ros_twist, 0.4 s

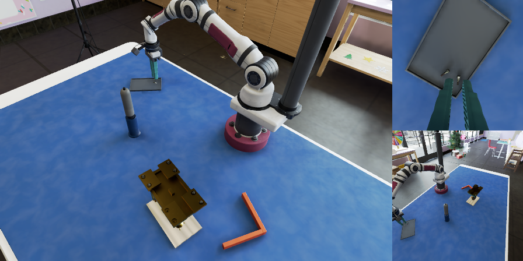R 10 -531 31, 0 -1 -100, -25 -97 1, 14. Camera 628 296 724, -51 -46 -73, -68 73 2

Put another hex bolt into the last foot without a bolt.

twist: {linear: {x: 0.003, y: -0.004, z: -0.002}, angular: {x: 0.00, y: 0.00, z: 0.00}}
gripper: {position: 0.010}
